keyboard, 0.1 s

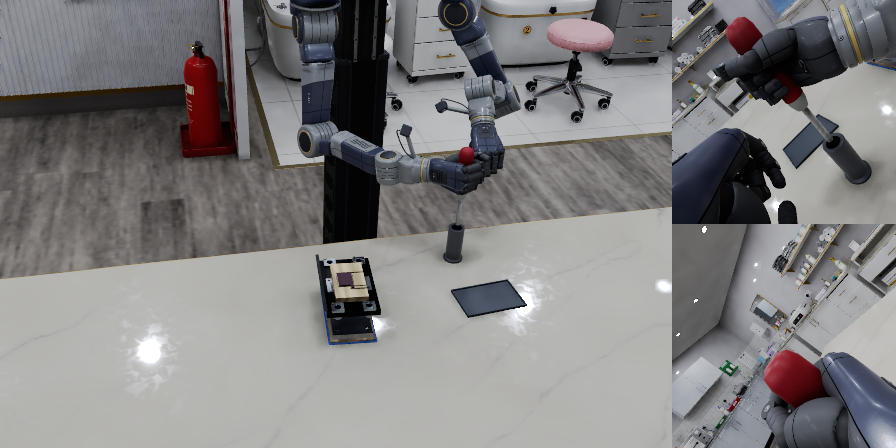R 375 886 1545, 95 -11 29, 29 -9 -95, 0, tips 35 63 103, 20 36 71, 6 36 68, -9 32 63, -22 31 60. L 373 988 1628, 1 97 -26, -4 26 97, 5, tips 18 -33 107, 18 -62 108, 6 -43 74, -10 -40 66, -21 -39 59. Base. Camera 1149, 1 57 82, 100 -2 0

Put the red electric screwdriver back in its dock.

R> f3
